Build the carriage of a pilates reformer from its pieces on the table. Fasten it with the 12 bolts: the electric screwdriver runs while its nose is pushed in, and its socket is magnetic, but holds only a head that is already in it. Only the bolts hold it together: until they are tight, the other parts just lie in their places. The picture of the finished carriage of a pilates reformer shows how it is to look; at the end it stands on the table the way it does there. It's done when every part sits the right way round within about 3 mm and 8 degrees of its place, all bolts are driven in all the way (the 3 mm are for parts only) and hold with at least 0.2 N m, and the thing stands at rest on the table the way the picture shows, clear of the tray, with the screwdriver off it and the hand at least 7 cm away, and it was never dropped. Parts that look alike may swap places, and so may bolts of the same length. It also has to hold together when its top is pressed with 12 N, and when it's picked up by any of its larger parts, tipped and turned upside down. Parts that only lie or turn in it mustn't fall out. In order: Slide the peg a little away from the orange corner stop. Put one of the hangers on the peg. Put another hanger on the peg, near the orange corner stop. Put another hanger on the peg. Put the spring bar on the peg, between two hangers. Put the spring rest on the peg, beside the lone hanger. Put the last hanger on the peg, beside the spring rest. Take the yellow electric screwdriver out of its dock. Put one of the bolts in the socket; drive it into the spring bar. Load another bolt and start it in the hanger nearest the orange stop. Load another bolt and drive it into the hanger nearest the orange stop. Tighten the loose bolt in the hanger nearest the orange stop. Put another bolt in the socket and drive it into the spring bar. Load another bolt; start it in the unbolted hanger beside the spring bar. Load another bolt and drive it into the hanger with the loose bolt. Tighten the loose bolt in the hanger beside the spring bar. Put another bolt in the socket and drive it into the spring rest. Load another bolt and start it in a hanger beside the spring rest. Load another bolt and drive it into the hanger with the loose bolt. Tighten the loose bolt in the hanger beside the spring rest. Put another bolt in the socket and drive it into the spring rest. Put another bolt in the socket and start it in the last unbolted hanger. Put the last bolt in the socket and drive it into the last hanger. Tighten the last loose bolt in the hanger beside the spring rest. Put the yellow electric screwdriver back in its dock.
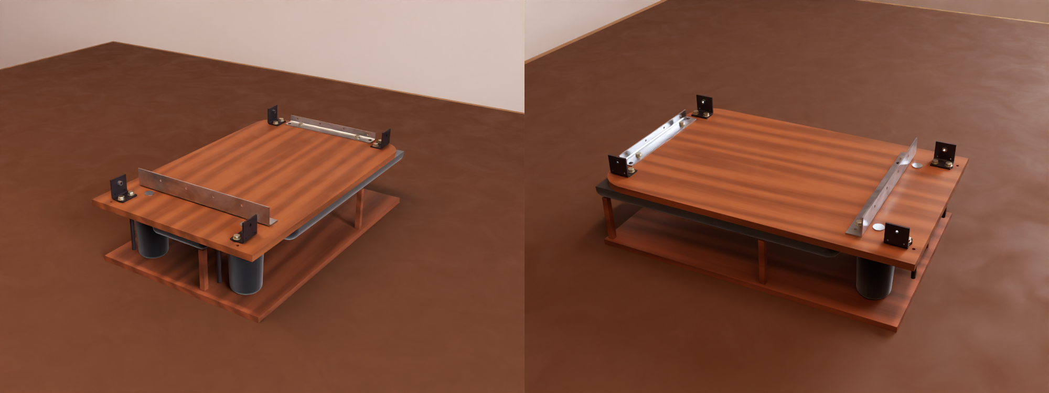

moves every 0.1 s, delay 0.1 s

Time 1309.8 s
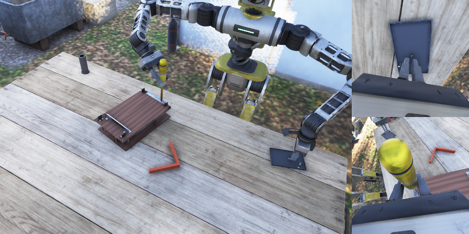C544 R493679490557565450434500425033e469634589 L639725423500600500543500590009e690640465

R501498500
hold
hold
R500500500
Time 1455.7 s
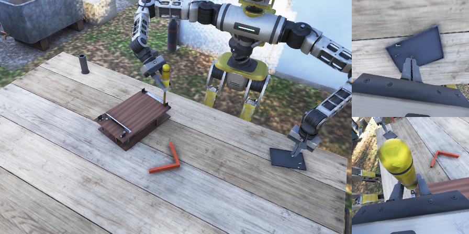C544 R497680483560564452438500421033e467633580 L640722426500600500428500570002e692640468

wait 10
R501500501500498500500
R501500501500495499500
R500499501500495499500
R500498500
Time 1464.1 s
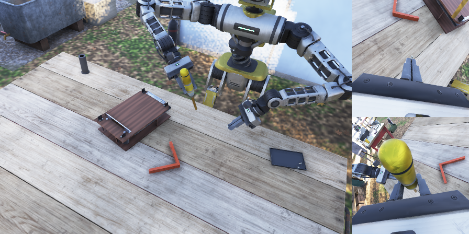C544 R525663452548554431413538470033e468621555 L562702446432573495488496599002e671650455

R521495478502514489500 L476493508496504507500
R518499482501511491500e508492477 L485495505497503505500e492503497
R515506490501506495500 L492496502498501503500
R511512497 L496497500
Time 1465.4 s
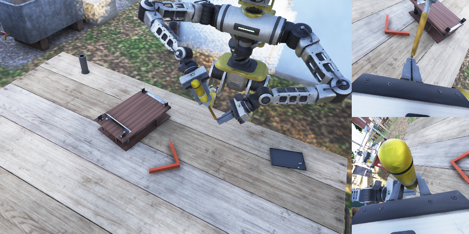C544 R536668445543551425415550485033e472621543 L554699449426567494492500600002e666652454

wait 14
L499499501
L498498501
L498497500
L498497499
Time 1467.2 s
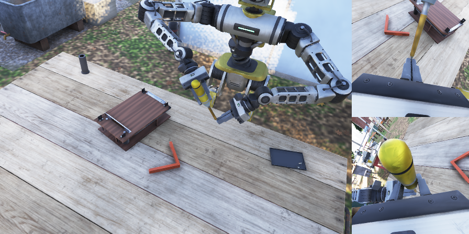C544 R536668445543551425415550485033e472621543 L553698449426567494492500600002e666652454

L498497500
hold
L498497501
L497496500
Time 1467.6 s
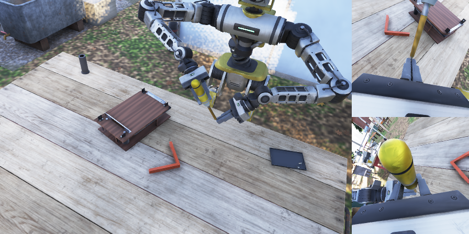C544 R536667445543551425415550485033e472621543 L553698449426567494492500600002e665652453

L496493500
L495491500
R501501501500500500500 L495491501
L494491501
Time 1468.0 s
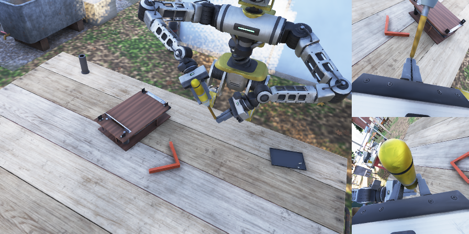C544 R536667445543550425415550485033e472621543 L552697449427568494492500600002e664651453

L494491501
R502504500
hold
L496494501
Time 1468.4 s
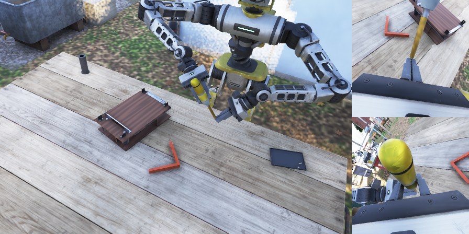C544 R536666445543550425415550485033e472621543 L551696449427569494492500600002e663651453

L497495501
L498497501
L500499501
L501500501
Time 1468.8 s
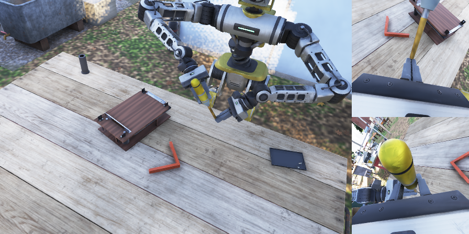C544 R536667445543550425415550485033e472621543 L551697449427568494492500600002e664652453

L500499501
hold
hold
hold
hold
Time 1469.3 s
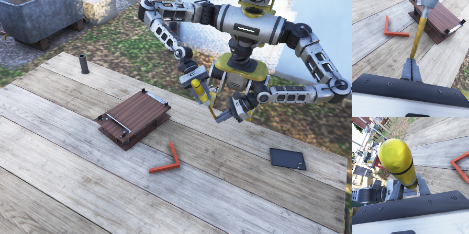C544 R536667445543550425415550485033e472621543 L552698449427568494492500600002e664652453

hold
hold
hold
hold
L499497500
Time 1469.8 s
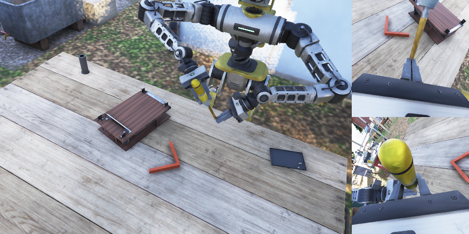C544 R536667445543551425415550485033e472621543 L552698449427568494492500600001e664652453

hold
hold
hold
hold
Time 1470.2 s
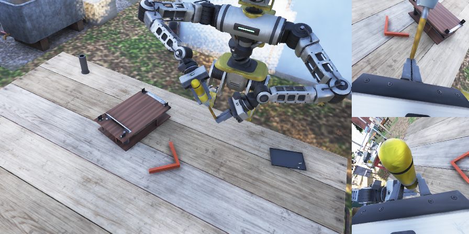C544 R536667445543550425415550485033e472621543 L552697449426568494492500600002e664652453

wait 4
L500499500
L502502500
L503502500499501505500
L503501500499501511500
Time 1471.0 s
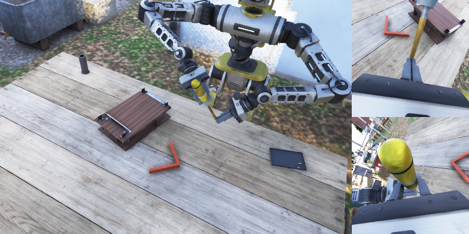C544 R536668445543550425415550485033e472622543 L552698449424565495493500600002e666653454

L502500501500500510500
L501500501500500505500
hold
L500501500
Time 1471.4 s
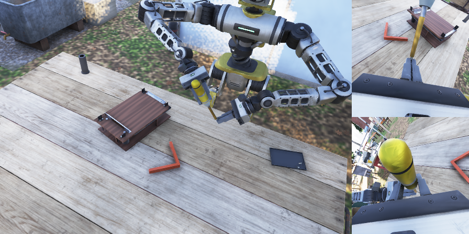C544 R536668445543551425415550485033e472622543 L553698449418557495493500600002e669655456

hold
hold
hold
hold
hold
L500500500
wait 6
L500502500
L499502500
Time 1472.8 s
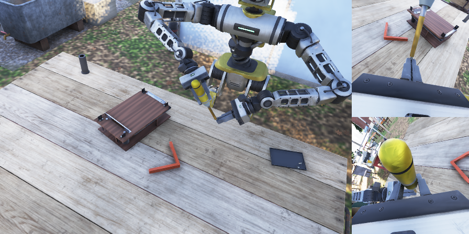C544 R536668445543551425415550485033e472622543 L553698449418558495493500600002e669655456

L499500500
hold
L500498499
R500499500 L500497499
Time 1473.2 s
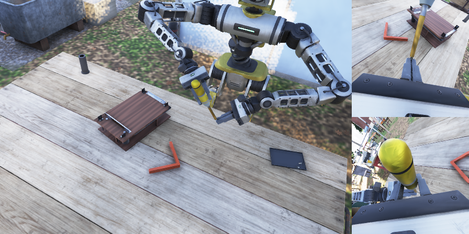C544 R536668445543551425415550485033e472622543 L552699449418558495493500600002e669655456

L499498500
L498498501
L497494501
L496492500
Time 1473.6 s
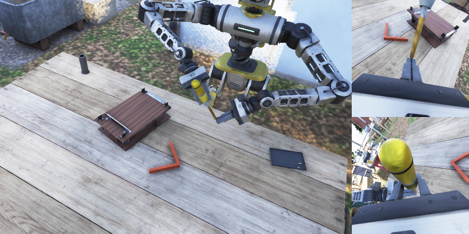C544 R536667445543550425415550485033e472621543 L552698449419558495493500600002e668655456

L495491499e496495497
L495492500
L496493500
L496493501
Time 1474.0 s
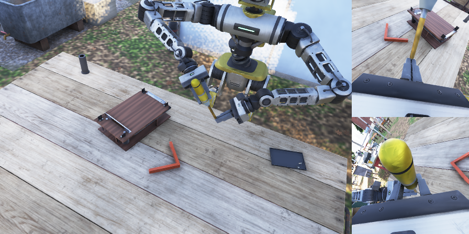C544 R536667445543550425415550485033e472621543 L551696449419559495493500600002e667654455

hold
L497495501
L499498501
L500500501
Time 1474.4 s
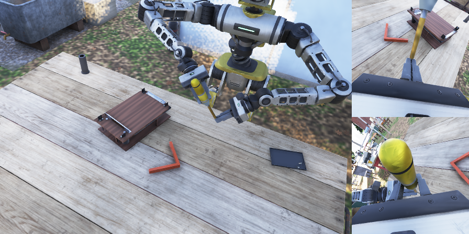C544 R536667445543550425415550485033e472621543 L551696449419559494493500600002e667654455

L500500501
L500500501
hold
hold
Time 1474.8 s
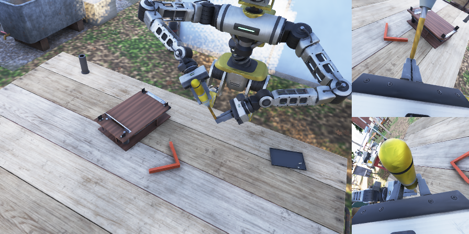C544 R536667445543551425415550485033e472621543 L551698449419558495493500600002e668654455

L499498500
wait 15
L500500501
L502503501
L503503500500500503500
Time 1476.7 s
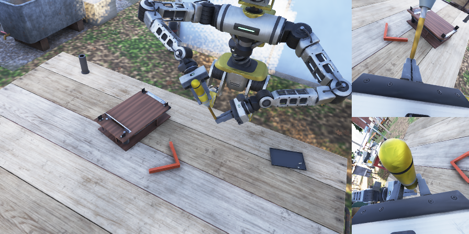C544 R536668445543551425415550485033e472621543 L552698449418558495493500600002e668655456

L504502500500499505500
L503501499500499505500
L501502500
hold
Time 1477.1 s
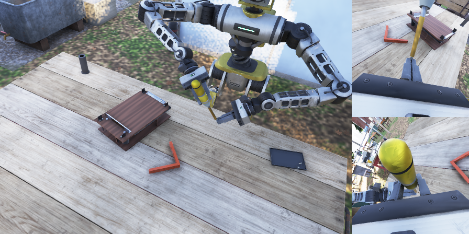C544 R536668445543551425415550485033e472622543 L553698449415552494493500600002e670656457

hold
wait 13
L499500500
L499499500
L499498500
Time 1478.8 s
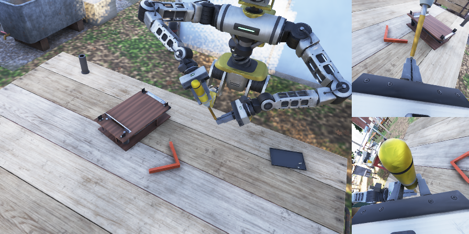C544 R536668445543551425415550485033e472622543 L552699449415553494493500600002e670657457

hold
L499498500
L499497500
L498495500
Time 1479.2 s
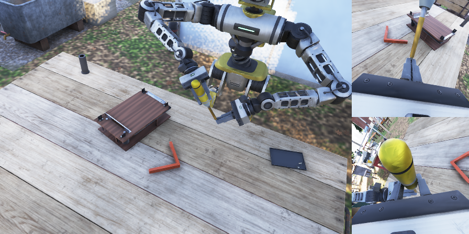C544 R536668445543551425415550485033e472622543 L552698449415553494493500600002e670656457

L497493499
L496492500
L496492500
L496492500
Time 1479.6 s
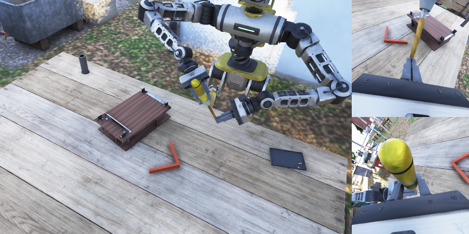C544 R536667445543550425415550485033e472621543 L551697449416554494492499600002e669656456

L496493500
hold
L497494501
L498496501
L500498502
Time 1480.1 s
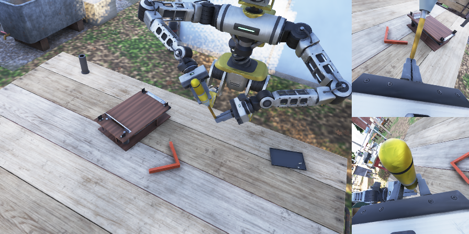C544 R536666445543550425415550485033e472621543 L551696448416554494492499600002e668656456

L501500501
L501501501
hold
hold
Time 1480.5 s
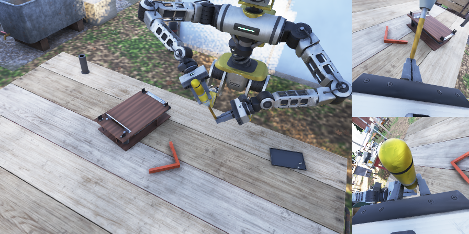C544 R536667445543550425415550485033e472621543 L551697449416553494493500600002e669656457

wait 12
L500499500
L501501500
L503504500e502499501
L504503500
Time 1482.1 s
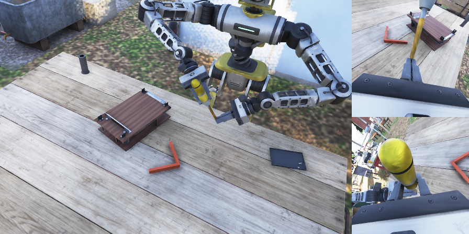C544 R536667445543550425415550485033e472622543 L551698449415553494493500600002e670656457

L504501500
L502500500500500500500
L500500500
L500501500
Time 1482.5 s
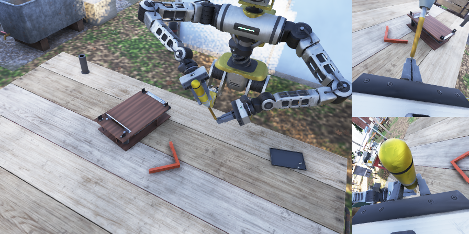C544 R536668445543551425415550485033e472622543 L552698449415552494493500600002e670656457

hold
hold
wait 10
L500501500
L500502500
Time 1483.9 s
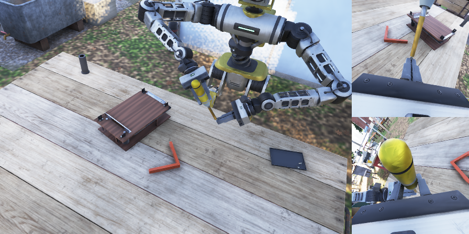C544 R536668445543551425415550485033e472622543 L552699449415552494493500600002e670656457

L499501500
hold
L499498500
L499497501
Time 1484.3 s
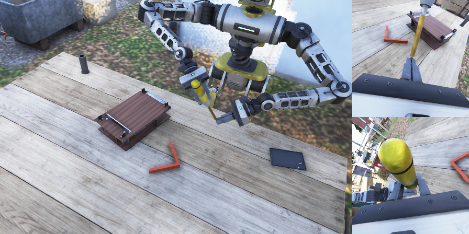C544 R536668445543551425415550485033e472622543 L552699449415552494493500600002e670656457

L499497501
L499497500
L498495500
L496492500
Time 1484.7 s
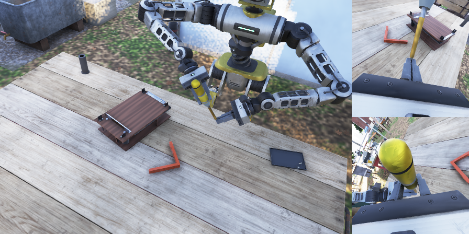C544 R536667445543550425415550485033e472621543 L552698449415553494493500600002e670656457

L495491500
L495491500
L495492500
L495493501
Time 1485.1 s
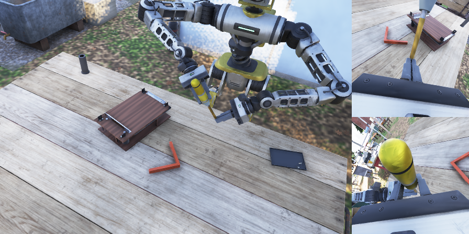C544 R536666445543550425415550485033e472621543 L551696449416554494492500600002e668656456

hold
hold
L498496501
L499499502
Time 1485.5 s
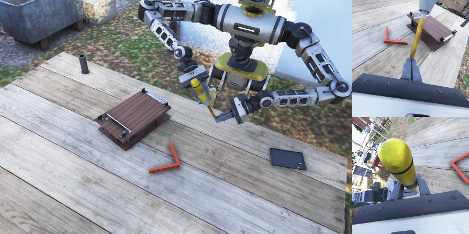C544 R536666445543550425415550485033e472621543 L550696449416554494492500600002e668656456

L501500501
L501500500
hold
L500498500
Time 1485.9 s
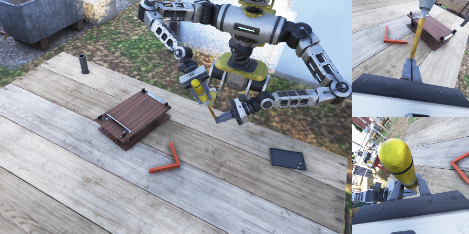C544 R536667445543550425415550485033e472621543 L551697449415553494493500600002e669656457

hold
hold
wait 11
L500500500
L502503500
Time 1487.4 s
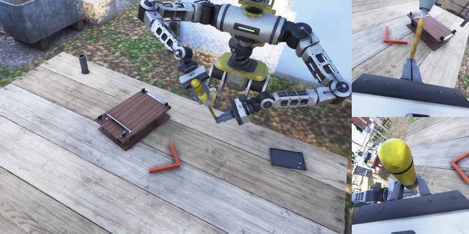C544 R536667445543550425415550485033e472621543 L551697449415553494493500600002e669656457

L504504500
L504502500
L503500500
hold
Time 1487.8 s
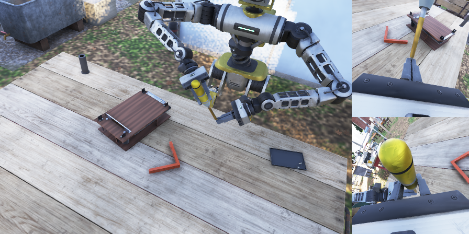C544 R536668445543550425415550485033e472622543 L552698449415552494493500600002e670656457

hold
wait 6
L500501501499500501500
hold
L501500500
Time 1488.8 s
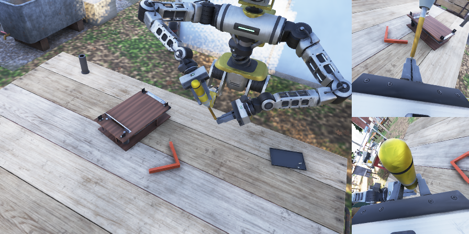C544 R536668445543551425415550485033e472622543 L552698449415552494493501600002e671657458

hold
hold
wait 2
L499501500
L498502500
